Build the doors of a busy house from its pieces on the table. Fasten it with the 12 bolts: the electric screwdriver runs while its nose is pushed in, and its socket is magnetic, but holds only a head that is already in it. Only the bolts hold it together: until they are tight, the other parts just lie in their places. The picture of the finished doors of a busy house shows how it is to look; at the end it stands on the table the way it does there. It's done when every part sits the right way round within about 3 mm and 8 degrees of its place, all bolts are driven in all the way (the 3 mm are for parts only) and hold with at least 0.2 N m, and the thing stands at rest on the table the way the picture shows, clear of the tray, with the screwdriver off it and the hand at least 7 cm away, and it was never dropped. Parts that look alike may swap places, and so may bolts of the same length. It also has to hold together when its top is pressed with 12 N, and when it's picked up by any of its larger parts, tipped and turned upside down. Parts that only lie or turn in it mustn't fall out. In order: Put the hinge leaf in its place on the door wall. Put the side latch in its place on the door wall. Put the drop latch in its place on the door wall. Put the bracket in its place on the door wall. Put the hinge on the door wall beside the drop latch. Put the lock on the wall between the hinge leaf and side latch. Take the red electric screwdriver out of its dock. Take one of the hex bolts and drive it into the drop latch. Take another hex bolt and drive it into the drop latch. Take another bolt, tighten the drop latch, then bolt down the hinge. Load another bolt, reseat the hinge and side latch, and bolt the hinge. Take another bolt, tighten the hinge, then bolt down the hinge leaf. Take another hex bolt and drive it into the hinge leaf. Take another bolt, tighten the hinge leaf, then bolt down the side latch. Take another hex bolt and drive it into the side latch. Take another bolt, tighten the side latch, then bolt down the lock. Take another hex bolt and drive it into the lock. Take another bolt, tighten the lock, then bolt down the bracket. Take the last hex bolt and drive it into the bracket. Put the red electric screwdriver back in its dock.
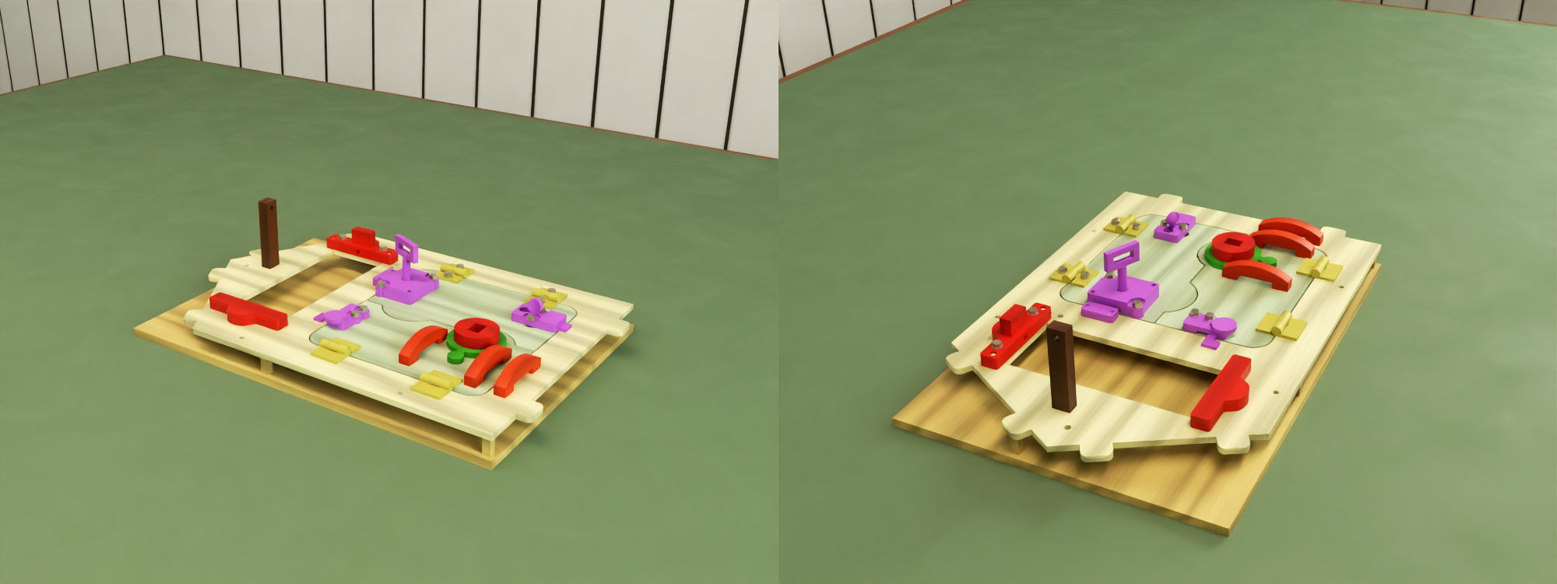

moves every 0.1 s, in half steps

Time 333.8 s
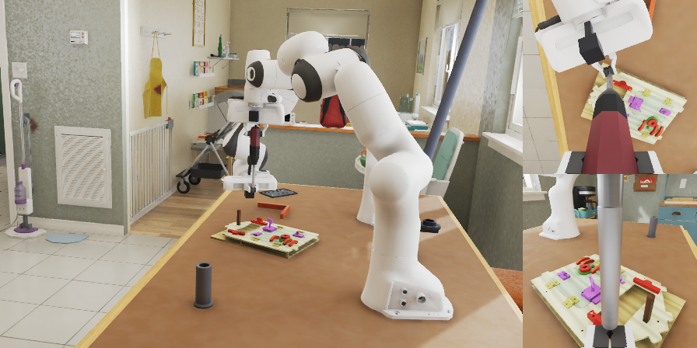C513 R498617703518510402402500482002e555513742 L497566702500600499598500482035e545507592

hold
hold
L500506500
L500504500
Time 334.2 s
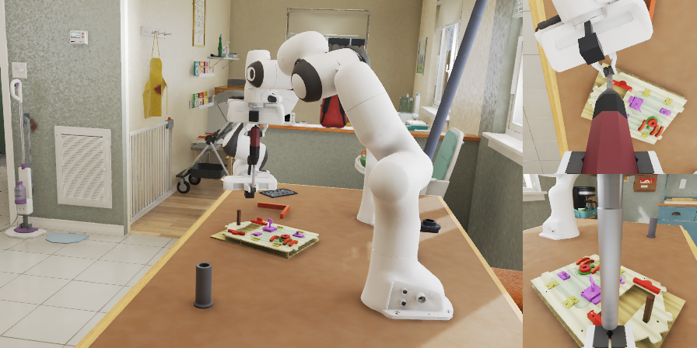C513 R498617703518510402402500482002e555513742 L497567702500600499598500482035e545507592

L500500500
L498498500
L498496500
hold
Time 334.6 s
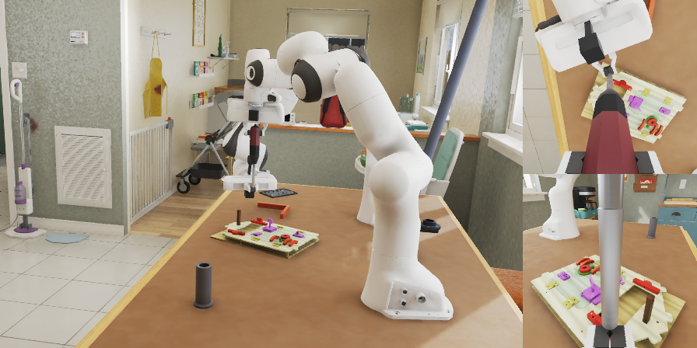C513 R498616703518510402402500482001e555513742 L497566702500600499598500482035e545507593

hold
hold
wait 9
R500500500500500500515
R500500500500500500510 L500498500
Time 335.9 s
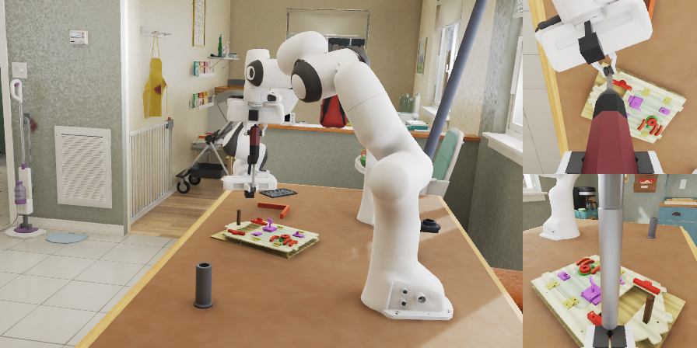C513 R498616703518510402402500481006e555513742 L497566702500600499598500482035e545507593

L500496500
hold
hold
hold
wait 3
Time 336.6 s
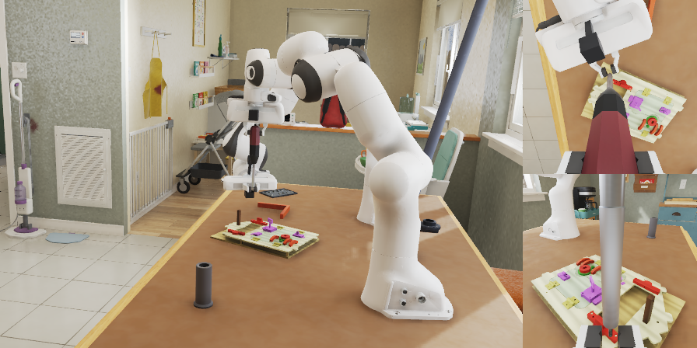C513 R498616703518510402402500481012e555513742 L497566702500600499598500482035e545507593

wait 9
R498502512 L502494488
R496502530500500500497 L506490472
R496500554502500502506 L516490458
R498500572508500504500 L534500448
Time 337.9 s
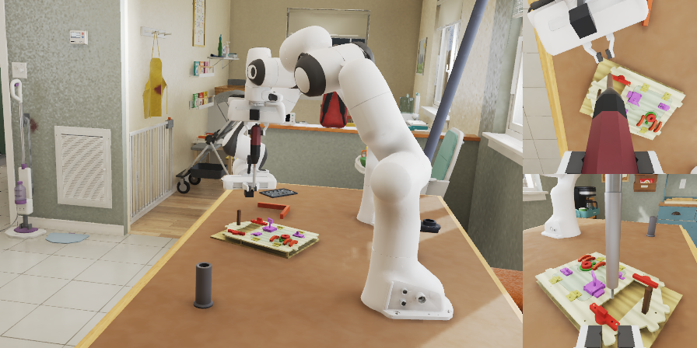C513 R497617709518510402402500481007e555514744 L499565697500600499598500482035e548502588

R504500588520500510500 L548510440
R508502594534498518500 L558516436
R512500598542496522500 L566522432
R519498600542494522500 L568526430
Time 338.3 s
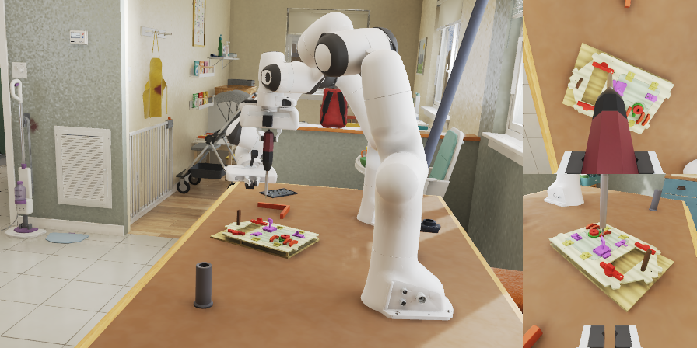C513 R499617729517533407402493480008e560508746 L511569683499600500598500482035e560491577

R523496604542492522500 L566526430
R527498608542492520500 L566524432
R525500608542492518500 L562524434
R523504608542490518500 L556526438
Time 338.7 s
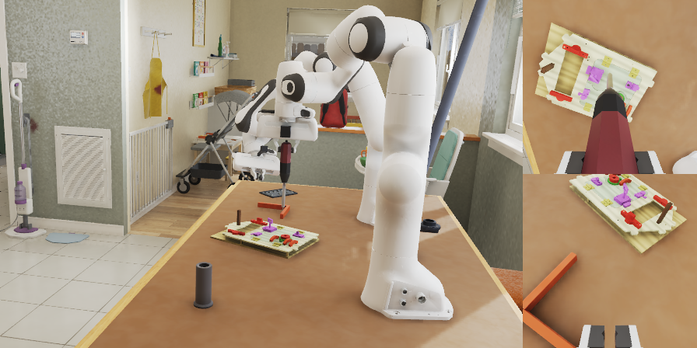C513 R504617752514561422405485471008e569501746 L525575669500600500598500482035e579485569

R521512604544488518500 L548524446
R521520606544488518500 L540522456
R519526604544488516500 L532520466
R519532604544488514500 L526520472
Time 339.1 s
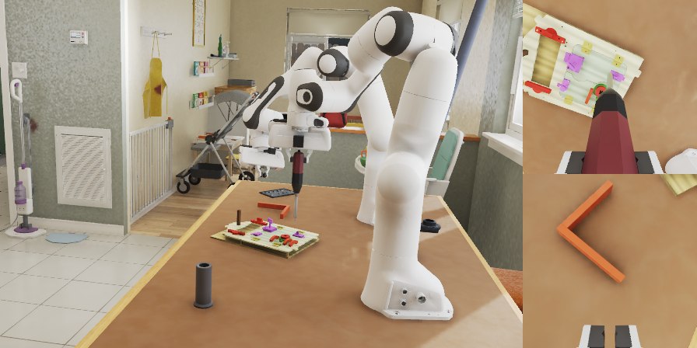C513 R508620776510584446410484459008e573498747 L534581659500600499598500482035e592484565

R519534600544488514500 L520518482
R519534600544488514500e494504496 L510520492
R518534598542486512500 L504516498
R516534590540486510500 L500514498
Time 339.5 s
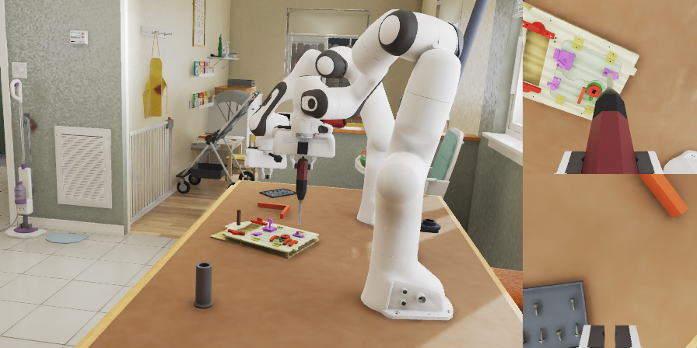C513 R512627798505597474416490446008e572499747 L537585656500600499598500482035e593484564

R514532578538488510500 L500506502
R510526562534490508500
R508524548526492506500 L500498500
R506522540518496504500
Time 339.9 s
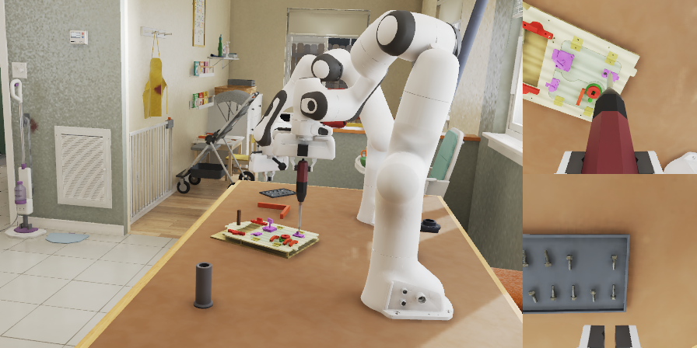C513 R514633812500600497421498438008e568502748 L537587656500600499598500482035e592484565

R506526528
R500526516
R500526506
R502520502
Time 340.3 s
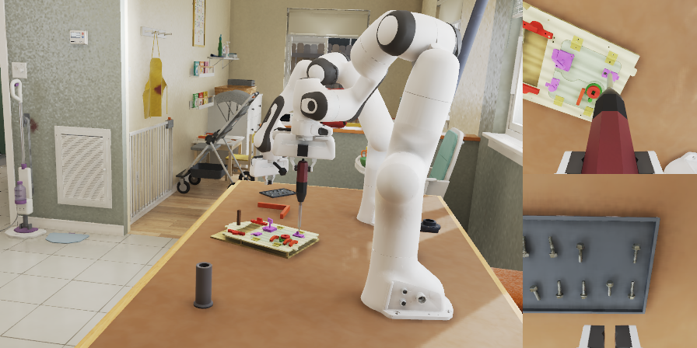C513 R515638816500600501422500438008e565505751 L537587656500600499598500482035e593484565

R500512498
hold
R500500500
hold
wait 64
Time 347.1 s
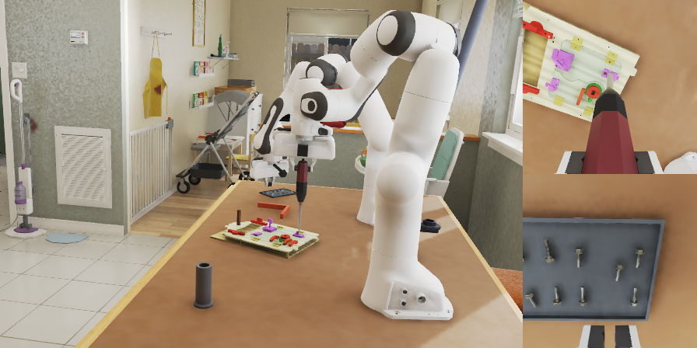C513 R515639816500600501421500438008e564506751 L537587656500600499598500482035e593484565

R508498496 L500500500
R522498492500506500500 L500506498
R532498488500510500500 L500508498
R534498486500510500500 L500508498
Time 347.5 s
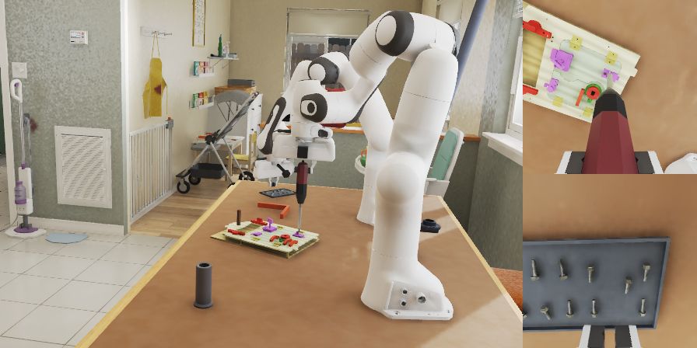C513 R520639814500600501419500442008e566504751 L537588656500600499598500482035e592484565

R530498484500508500500 L500506500
R526500486500506498500 L500504500
R522500490500506498500 L502502500
R516500494
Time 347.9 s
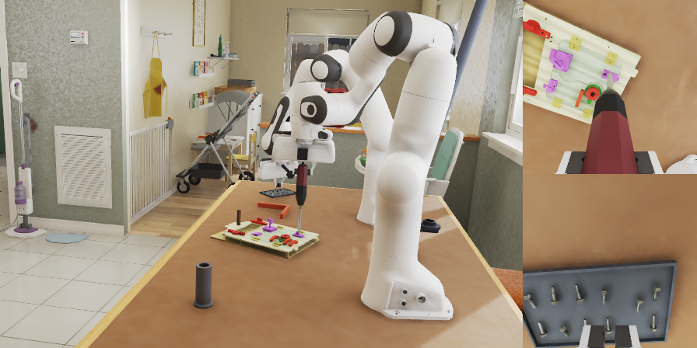C513 R525639812500600501416501446008e568502749 L537590656500600499598500482035e591484565

R508500498500502500500 L502500500
L500500500
R502500500 L500502500
L500502500
